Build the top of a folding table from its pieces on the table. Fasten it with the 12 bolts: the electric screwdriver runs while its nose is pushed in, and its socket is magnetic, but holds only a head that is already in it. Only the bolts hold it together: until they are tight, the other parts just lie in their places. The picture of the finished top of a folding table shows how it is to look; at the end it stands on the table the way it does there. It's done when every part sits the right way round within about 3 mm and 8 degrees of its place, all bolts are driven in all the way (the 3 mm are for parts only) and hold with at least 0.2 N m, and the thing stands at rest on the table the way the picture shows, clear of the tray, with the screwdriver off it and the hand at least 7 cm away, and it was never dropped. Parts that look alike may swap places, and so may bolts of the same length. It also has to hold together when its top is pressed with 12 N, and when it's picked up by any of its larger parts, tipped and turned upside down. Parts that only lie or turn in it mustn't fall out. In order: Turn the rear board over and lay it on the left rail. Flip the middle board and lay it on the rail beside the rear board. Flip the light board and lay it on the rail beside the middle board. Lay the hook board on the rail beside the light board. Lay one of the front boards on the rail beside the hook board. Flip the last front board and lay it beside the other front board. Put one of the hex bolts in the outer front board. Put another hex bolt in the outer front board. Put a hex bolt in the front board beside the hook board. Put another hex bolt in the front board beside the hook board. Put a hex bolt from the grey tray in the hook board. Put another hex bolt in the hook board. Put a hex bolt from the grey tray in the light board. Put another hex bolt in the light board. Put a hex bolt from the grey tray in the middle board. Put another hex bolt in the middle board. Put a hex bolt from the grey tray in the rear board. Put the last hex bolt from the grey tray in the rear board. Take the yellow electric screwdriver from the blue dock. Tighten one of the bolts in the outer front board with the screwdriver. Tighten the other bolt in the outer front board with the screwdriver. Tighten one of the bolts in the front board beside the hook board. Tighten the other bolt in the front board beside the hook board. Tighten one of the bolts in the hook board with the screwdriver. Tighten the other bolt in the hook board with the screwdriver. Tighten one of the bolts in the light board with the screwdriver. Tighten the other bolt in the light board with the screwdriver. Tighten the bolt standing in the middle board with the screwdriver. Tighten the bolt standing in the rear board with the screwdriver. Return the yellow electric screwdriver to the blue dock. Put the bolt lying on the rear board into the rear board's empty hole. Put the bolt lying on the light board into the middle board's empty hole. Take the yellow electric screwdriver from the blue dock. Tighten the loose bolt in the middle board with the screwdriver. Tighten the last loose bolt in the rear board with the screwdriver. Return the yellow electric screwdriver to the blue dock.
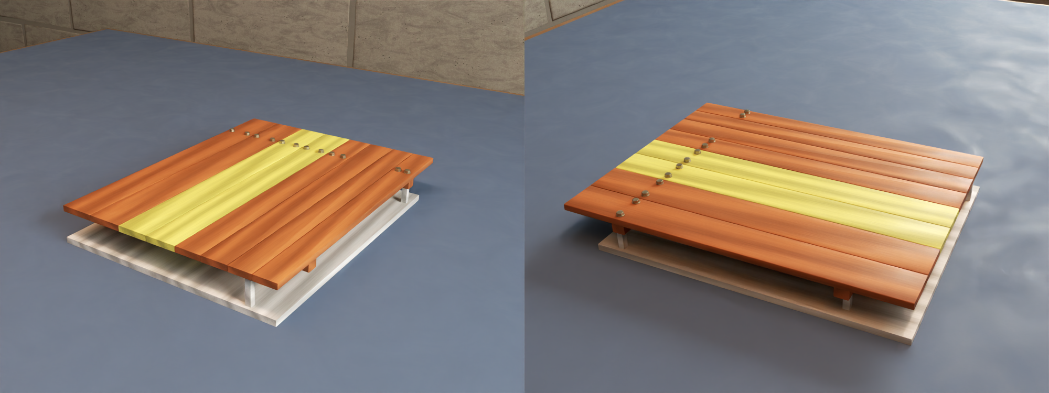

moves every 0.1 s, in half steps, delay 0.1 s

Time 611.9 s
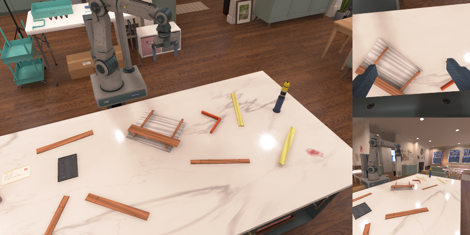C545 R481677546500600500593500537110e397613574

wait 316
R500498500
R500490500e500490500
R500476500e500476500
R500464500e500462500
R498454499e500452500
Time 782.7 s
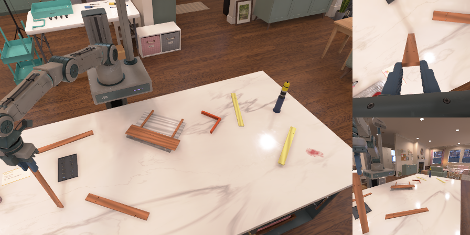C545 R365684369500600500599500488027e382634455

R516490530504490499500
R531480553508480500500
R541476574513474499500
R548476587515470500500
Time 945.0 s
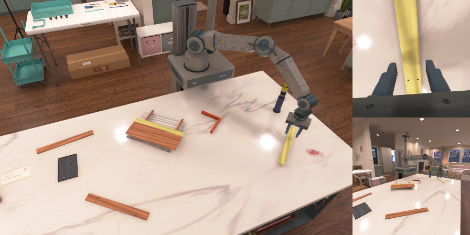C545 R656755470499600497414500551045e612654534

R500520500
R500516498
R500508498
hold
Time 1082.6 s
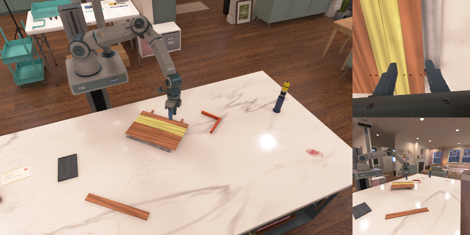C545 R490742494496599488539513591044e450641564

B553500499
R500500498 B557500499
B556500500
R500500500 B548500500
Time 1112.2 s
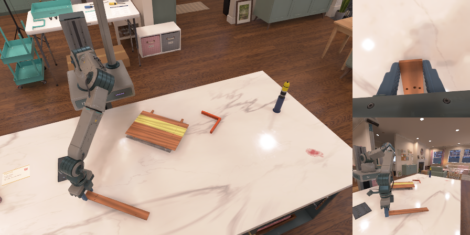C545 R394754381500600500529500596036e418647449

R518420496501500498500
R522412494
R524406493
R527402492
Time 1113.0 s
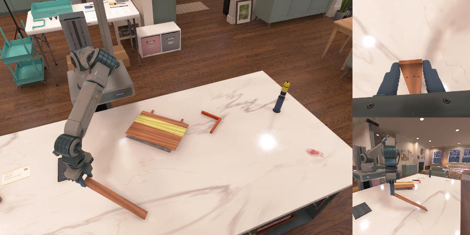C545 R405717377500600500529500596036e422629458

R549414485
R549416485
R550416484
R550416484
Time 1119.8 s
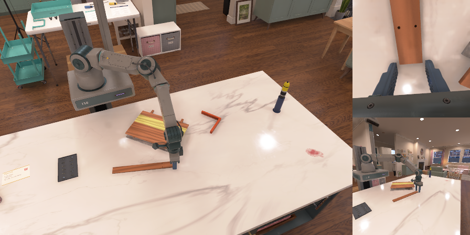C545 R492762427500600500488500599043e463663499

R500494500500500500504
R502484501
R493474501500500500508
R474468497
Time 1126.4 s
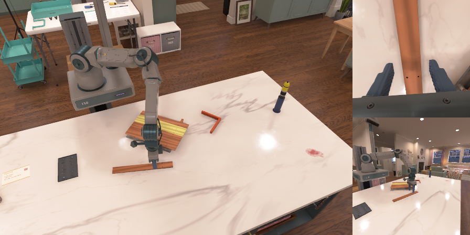C545 R468754424500600500488500599055e461650499

R496506498500500500509
R494518499502500501497
R493526501
R494526499500500500497
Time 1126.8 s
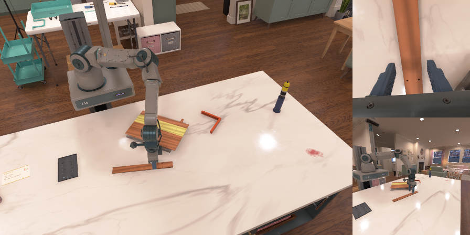C545 R467757424500600501488499599049e461651498

R496522500
R497520501
R500514500
hold
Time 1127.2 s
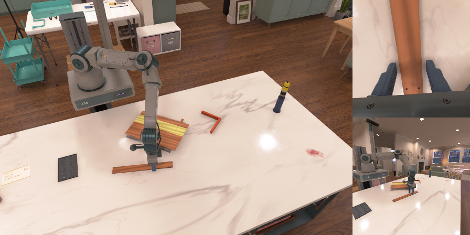C545 R466761424500600500488500599046e461654497

hold
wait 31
R498500499500500500496
hold
R500500500500500500496
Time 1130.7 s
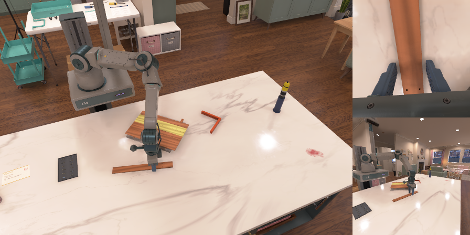C545 R466762424500600500488500599042e461654497

hold
R500500500500500500496
hold
R500500500500500500496
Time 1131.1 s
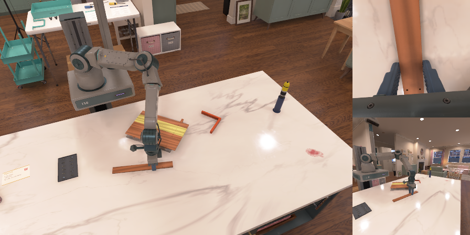C545 R466762424500600500488500599035e461654497

hold
R500500500500500500496
R500500500500500500505
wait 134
R500492500
R500480500
R502464501
R502450501
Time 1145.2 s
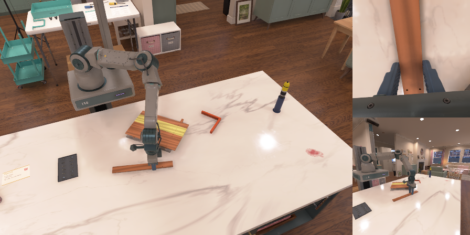C545 R466760424500600500488500599035e461653497

R499438502
R496434500
R498442499
R497460501502500501500
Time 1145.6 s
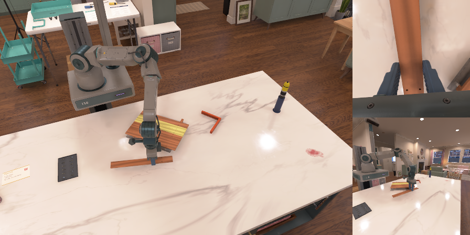C545 R466748424500600500488500599035e460645500

R500478500
R500490500
hold
hold
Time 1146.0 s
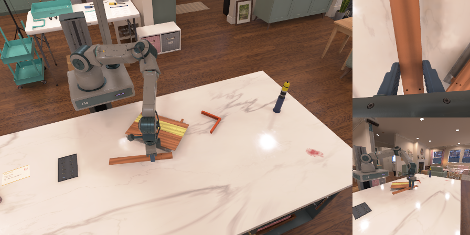C545 R466742424500600501488499599035e460642501

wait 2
B498500500
B489500500
B475500500
B459500500
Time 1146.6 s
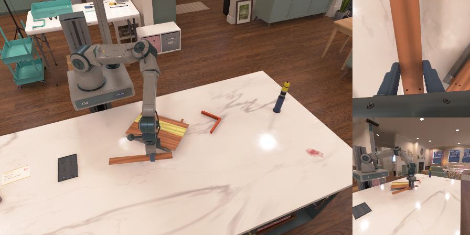C545 R466743425500600501488499599035e459642502

B448500500
B442500500
B442500500
B447500500
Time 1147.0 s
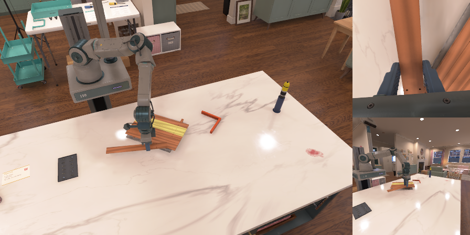C545 R458742443500600501488499599035e451642520

B457500500
B472500500
B488500500
hold
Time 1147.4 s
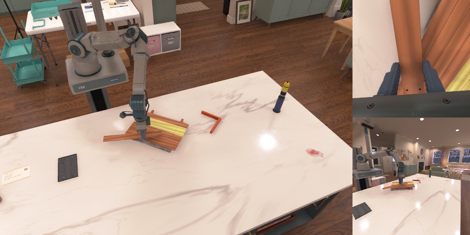C545 R451742461500600500488500599035e444642537

R500502496
hold
R497498501
R499498502
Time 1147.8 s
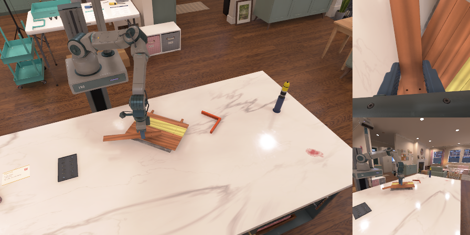C545 R451742461500600501488499599035e444642537

hold
hold
R500500500
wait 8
R500498500
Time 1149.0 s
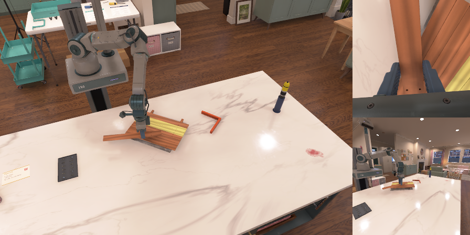C545 R451742461500600501488499599035e444642537

R499486502
R501472503
R509458512498504499500
R523452524497508501500
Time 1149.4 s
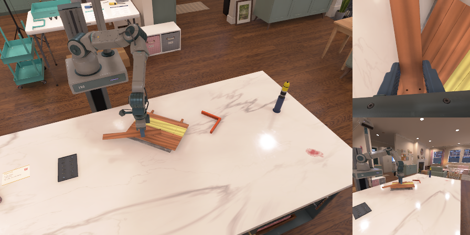C545 R451738461500600501488499599035e444640538

R543468542496514500500
R559494559496520500500
R566514567494524499500
R566520567493524501500
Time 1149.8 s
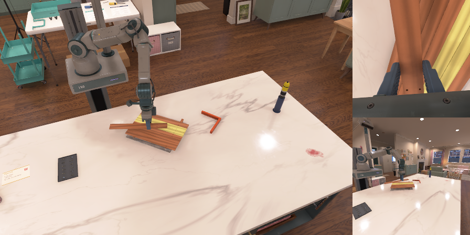C545 R461734471500600497500503600035e446636548

R566520567493524501500
R568520568495522502500
R567520570495522502500
R565522569493524501500
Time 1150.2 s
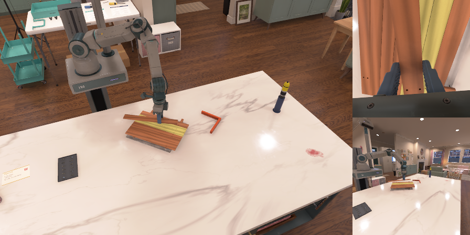C545 R475738485499600493517508598035e449641563

R566522567493524501500
R567522566493524501500
R557526554496520500500
R543530542497514501500
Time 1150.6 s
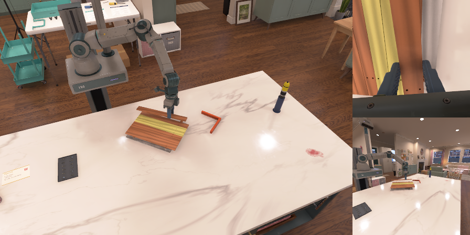C545 R489743499496599488534513593035e451649575

R523534524498508499500
R509532512
R503520504
R500508500
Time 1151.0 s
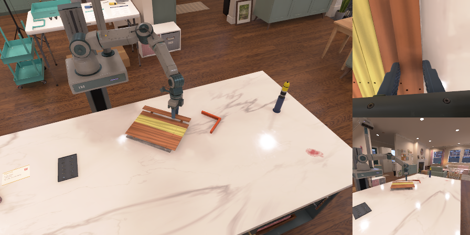C545 R493750504496599487538514591035e451655578

hold
hold
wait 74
R501504498501502503500
R501512498
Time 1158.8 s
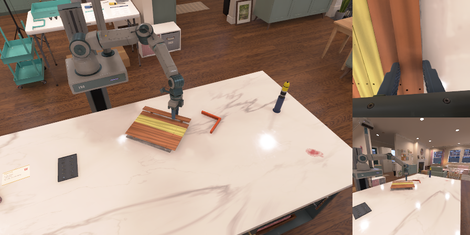C545 R493750504496599487538514591035e451656578

R501516498
hold
hold
hold
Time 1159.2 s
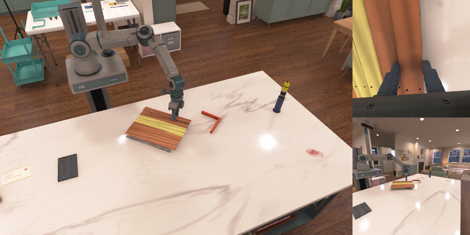C545 R494752503494599487539514591035e452658577

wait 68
R500500500
hold
R500502500
hold
hold
hold
R498500499500500500514
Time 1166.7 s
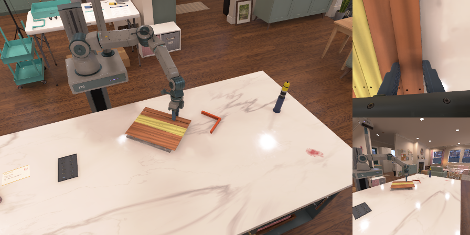C545 R494753503494599487539514591035e452658577

R500500500500500500509
hold
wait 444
R498496499
R498482499
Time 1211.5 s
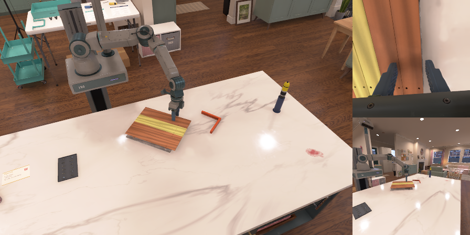C545 R494753503494599487539514591044e452658577

R500464500503500499500
R501442503504500497500
R500424500506500497500
R499410502509500496500
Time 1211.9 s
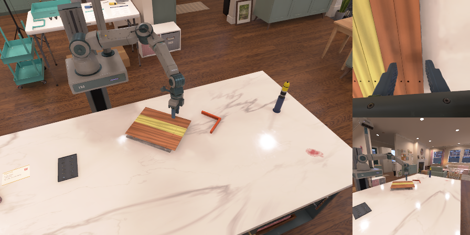C545 R494746503495599488539512591044e451653577

R500406500512500495500
R499406502512500495500
R498418504511500497500
R501440503508500498500
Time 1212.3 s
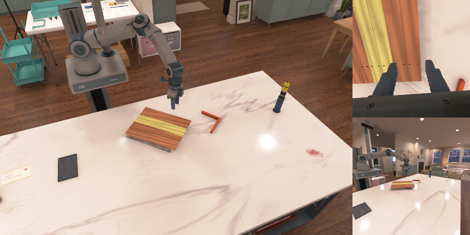C545 R494727504499600496539504592044e449640576

R502466501505500498500
R500486500
R500496500
hold
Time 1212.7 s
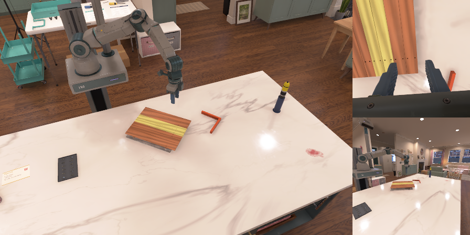C545 R494718504500600500539500592044e447635574

R500500500
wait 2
R500500500501500498500
R503502499502498496500
R506506497502494492500
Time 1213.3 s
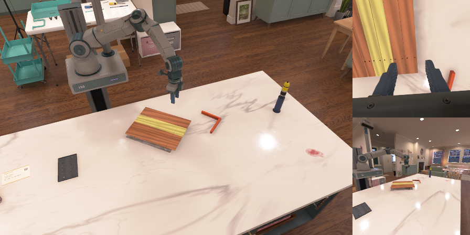C545 R494718504501600500539499592044e447635574

R510510494502490488500
R514512491502488483500
R519512490502488479500
R523512487502486476500e493478476
